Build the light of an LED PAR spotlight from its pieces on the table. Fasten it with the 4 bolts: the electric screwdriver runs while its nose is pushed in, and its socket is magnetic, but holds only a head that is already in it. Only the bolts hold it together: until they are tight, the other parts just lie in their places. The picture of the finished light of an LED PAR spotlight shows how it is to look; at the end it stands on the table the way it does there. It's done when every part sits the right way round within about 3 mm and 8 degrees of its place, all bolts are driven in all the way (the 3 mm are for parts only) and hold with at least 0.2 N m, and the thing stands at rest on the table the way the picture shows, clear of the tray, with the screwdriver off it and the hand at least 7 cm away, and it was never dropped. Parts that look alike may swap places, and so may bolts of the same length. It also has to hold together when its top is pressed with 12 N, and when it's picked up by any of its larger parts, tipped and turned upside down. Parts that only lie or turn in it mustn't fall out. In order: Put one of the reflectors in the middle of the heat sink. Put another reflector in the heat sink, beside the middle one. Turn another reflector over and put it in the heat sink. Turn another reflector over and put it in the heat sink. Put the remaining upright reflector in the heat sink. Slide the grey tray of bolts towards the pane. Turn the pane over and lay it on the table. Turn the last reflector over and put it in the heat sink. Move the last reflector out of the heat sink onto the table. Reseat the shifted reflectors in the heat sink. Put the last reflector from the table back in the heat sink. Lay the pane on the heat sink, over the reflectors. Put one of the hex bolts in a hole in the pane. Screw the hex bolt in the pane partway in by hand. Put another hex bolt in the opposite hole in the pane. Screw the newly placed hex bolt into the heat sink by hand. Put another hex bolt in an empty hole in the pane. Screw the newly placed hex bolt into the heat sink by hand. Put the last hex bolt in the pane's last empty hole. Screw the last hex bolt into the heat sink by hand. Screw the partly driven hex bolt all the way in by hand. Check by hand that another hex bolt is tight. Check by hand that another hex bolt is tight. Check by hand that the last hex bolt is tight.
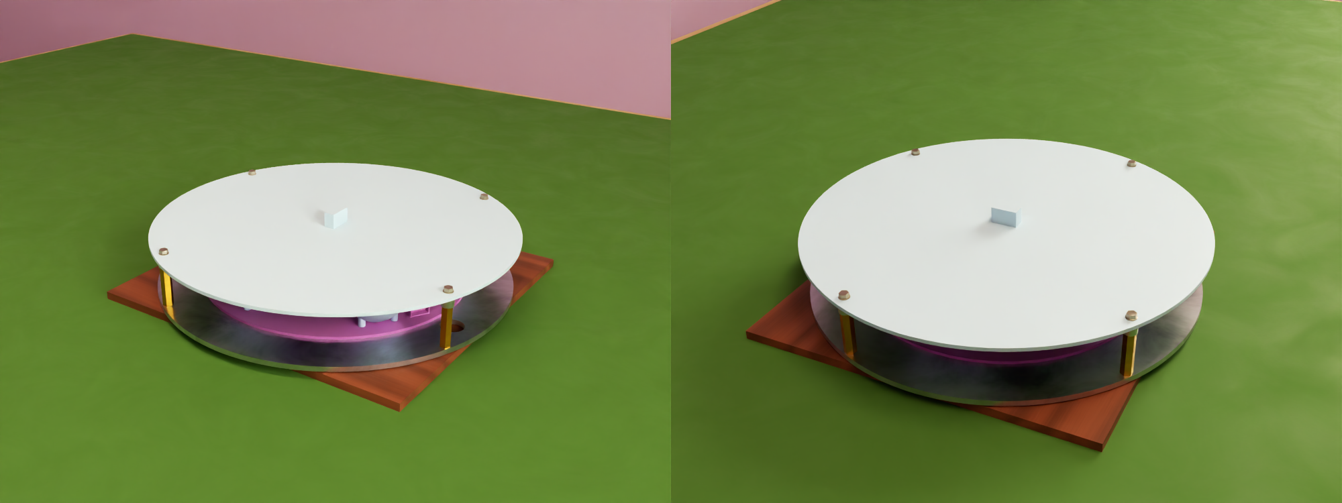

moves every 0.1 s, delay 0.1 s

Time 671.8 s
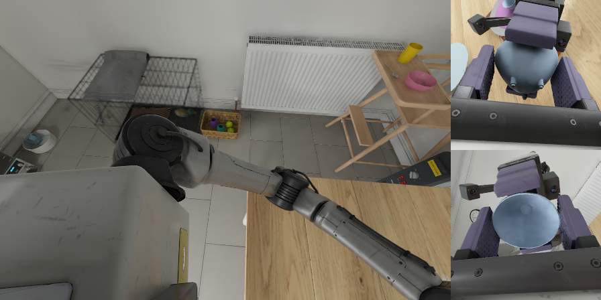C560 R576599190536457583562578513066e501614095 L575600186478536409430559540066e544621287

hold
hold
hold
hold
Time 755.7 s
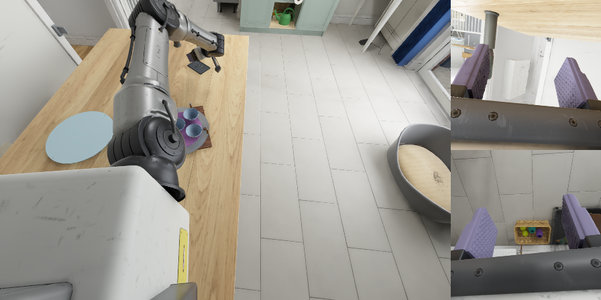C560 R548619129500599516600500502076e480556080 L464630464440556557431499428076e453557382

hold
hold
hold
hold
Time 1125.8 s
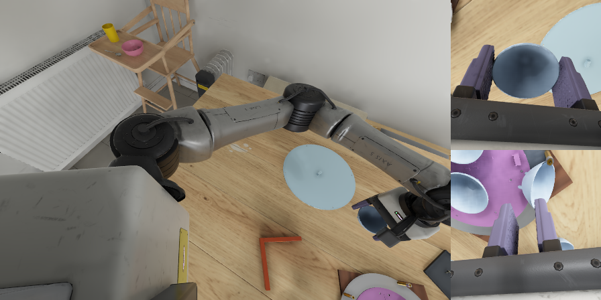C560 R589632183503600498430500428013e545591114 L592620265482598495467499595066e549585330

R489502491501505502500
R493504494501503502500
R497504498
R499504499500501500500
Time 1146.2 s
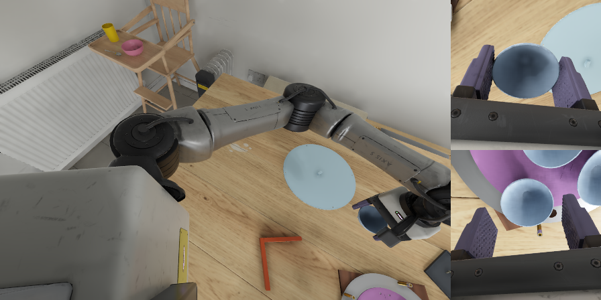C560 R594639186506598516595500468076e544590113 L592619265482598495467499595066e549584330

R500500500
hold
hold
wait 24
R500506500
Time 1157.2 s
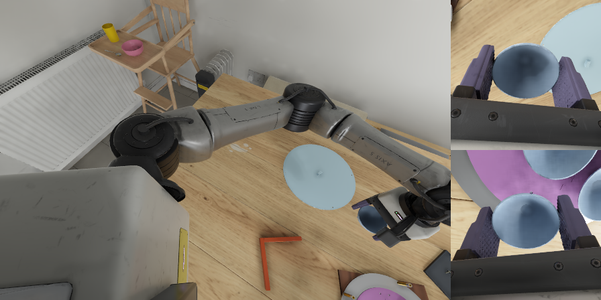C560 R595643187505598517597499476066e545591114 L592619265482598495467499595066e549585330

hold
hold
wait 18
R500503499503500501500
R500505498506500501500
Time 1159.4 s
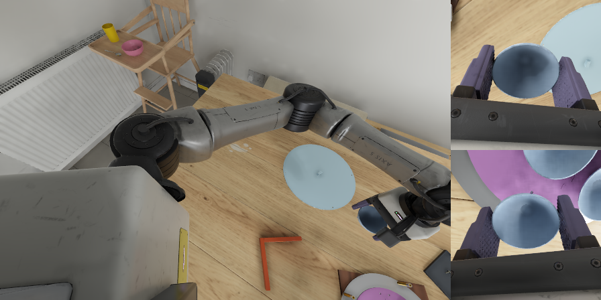C560 R595643187504598519597500476066e544591114 L592619265482598495467499595066e549585330

R499508497508500502500
R499508497508500502500
R500509498507500502500
R500509499505500501500
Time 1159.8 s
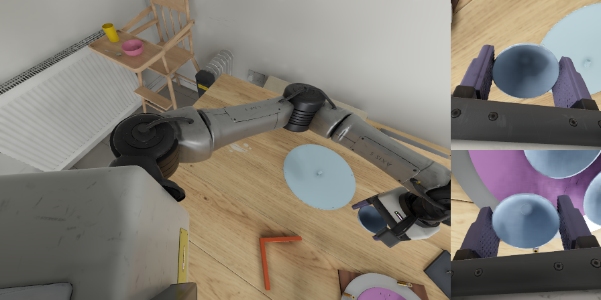C560 R595646186502596529597505477066e541594111 L592619265482598495467499595066e549585330

R500508500
R500505500
R500504500
R500503500
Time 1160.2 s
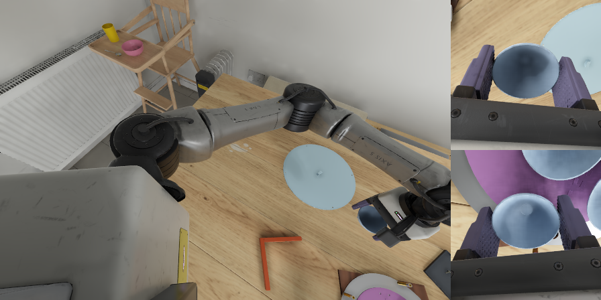C560 R595649186502595531597506477066e540595111 L592619265482598495467499595066e549585330

R501502499
R502501499
R500501499
R498501498
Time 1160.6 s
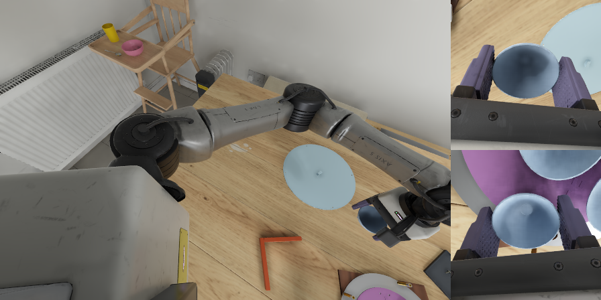C560 R595649185501595531597506477066e540595111 L592619265482598495467499595066e549585330

R499502498
R502501499
R501501499
R499500498
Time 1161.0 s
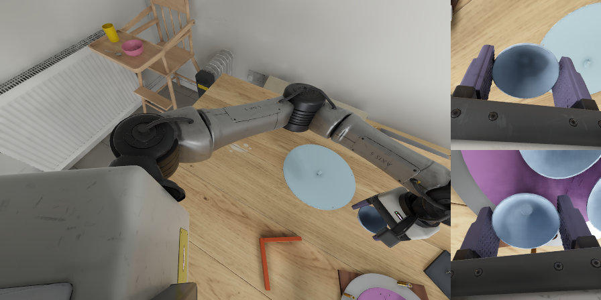C560 R595650185501595531597506477066e540595111 L592619265482598495467499595066e549585330

R500500498
R502500498
R501500499
R499501499
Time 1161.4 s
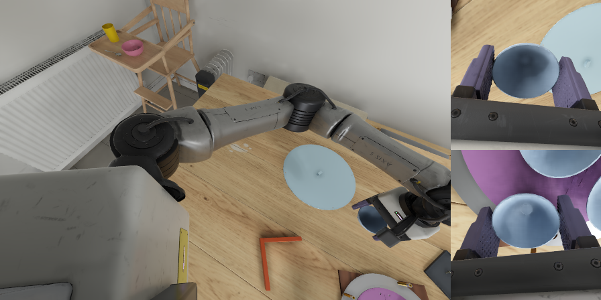C560 R595650185501595532597507477066e540595111 L592619265482598495467499595066e549585330

hold
R500501500498500500500
R500502501495500499500
R500502501493500499500
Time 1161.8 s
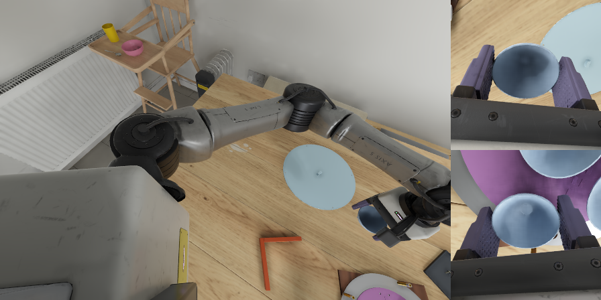C560 R595650185502596529597505477066e541595111 L592619265482598495467499595066e549585330

R499502501492500498500
R499501502492499498500
R499501501493497498500
R499501501495497499500
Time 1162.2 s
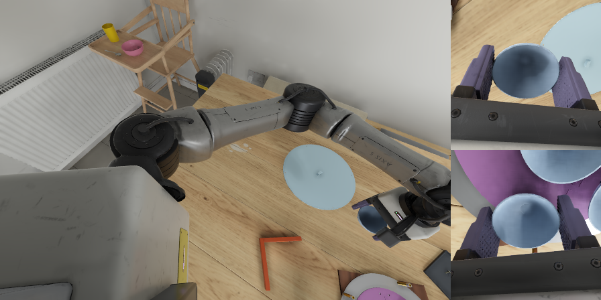C560 R595650186505598518597500478066e543595114 L592619265482598495467499595066e549585330

R499502501496501499500
R500502501498505499500
R500502501499502500500
R499502500500497500500e502497500
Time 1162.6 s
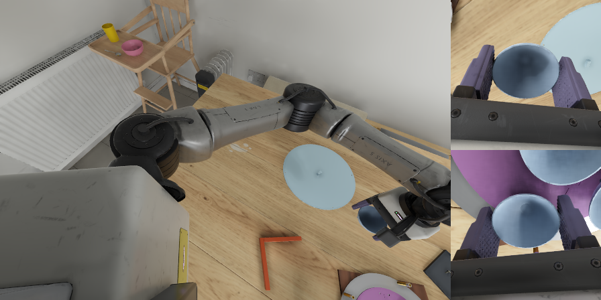C560 R594650186506599514597498475066e544595115 L592619265482598495467499595066e549585330

hold
R500502501501501500500
R500502501
hold
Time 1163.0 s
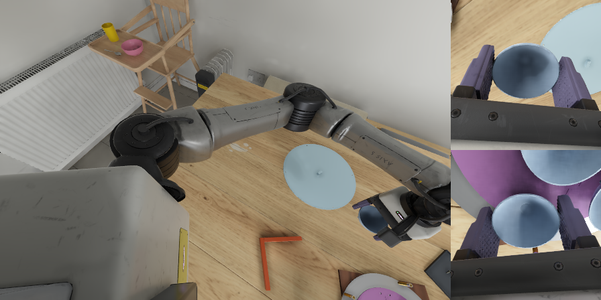C560 R595649186506599515597498476066e544593114 L592619265482598495467499595066e549584330

R500502500501499500500
hold
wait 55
R500502501500501500514
R500502501500501500510
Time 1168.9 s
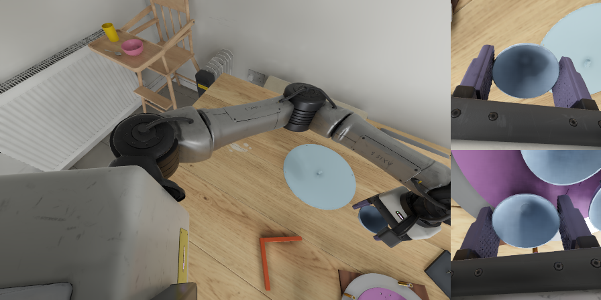C560 R595649186506599516597498476066e544593114 L592619265482598495467499595066e549584330

hold
hold
hold
R500498500 L501501497499504500500
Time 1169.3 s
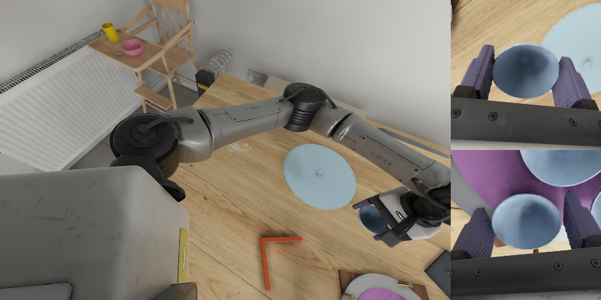C560 R594650186506599515597498476076e544593114 L592619265482598495467499595066e549584330

R500496500 L503503492499510500500
R500494500 L506505486500518499500
R500492499 L508507482500524498500
R500491499 L510507480499528497500
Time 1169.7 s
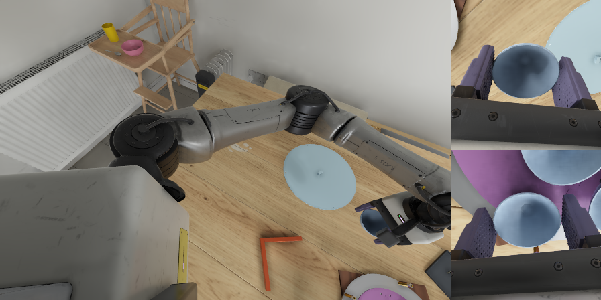C560 R594648186506599516597498476076e544592114 L593620261482598497485500599066e552584324

R499490498 L510508479499529497500
R499489497 L510508478500530497500
R498488496 L510508478500530497500
R497487494501499500500 L510508478499530497500
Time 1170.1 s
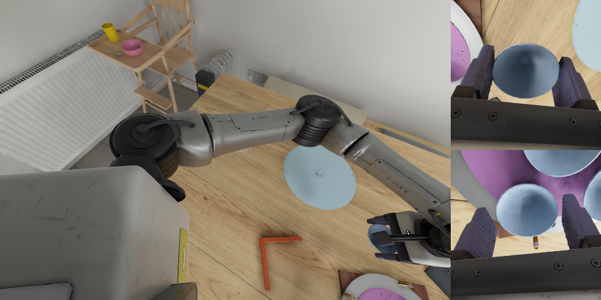C560 R594644185506599516597498476076e544590112 L597624253485599504527501596066e555583314

R495487493 L510508479499530497500
R493488491 L510508479500530498500
R492490490 L511507479501530499500
R492492488501500500500 L511507478501530500500
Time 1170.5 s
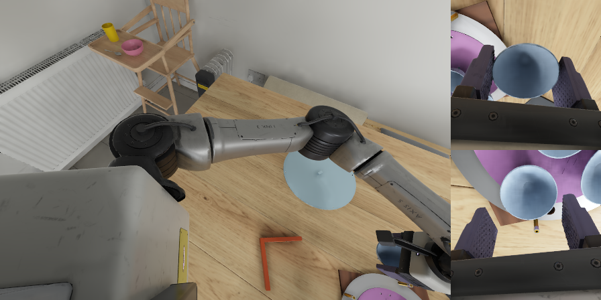C560 R592639182506598516597498476076e541588109 L602627244491599508565500576066e558583304

R493494487 L510508478502530500500
R492497486 L510509477502531500500
R492498486 L510509478502530500500
R492497486501500501500 L509509478502530501500
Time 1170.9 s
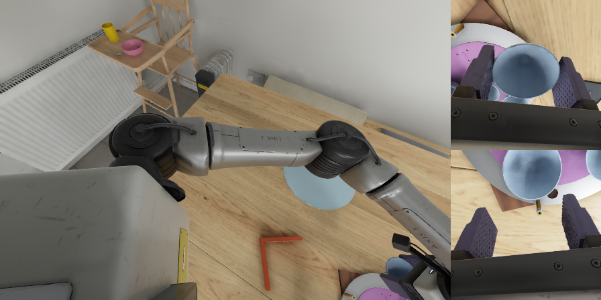C560 R588637177506598517597499476076e536587104 L606630235495599514591499541066e559582291

R491496487 L509509478503530501500
R491497486501500500500 L509511479503529500500
R491498486 L508514481502526500500
R491498487 L506517485501520500500
